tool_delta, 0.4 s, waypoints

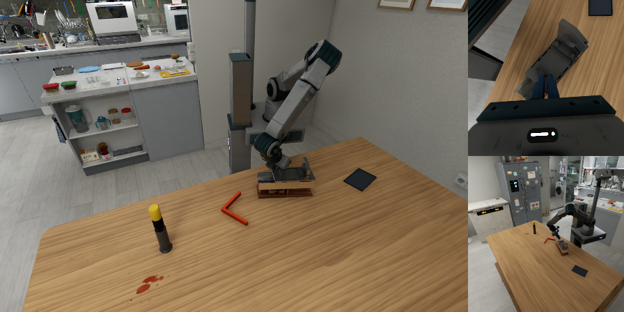R 189 647 803, 37 81 45, 75 3 -66, 6. Base. Camera 811, -1 59 81, 100 2 0

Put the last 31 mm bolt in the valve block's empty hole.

R501500502500500500494
